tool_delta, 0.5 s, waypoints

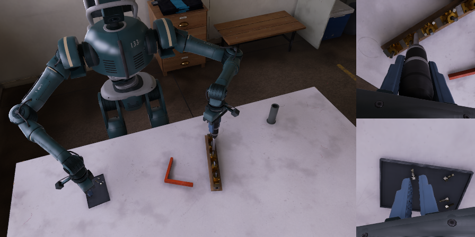R -449 1086 613, 1 100 0, -70 1 71, 12. L 112 922 823, -2 100 1, -68 0 -73, 33. Base. Camera 1123, -4 72 69, 100 5 0

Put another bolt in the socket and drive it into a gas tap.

R500500500 L499500490501499500467 B500500500
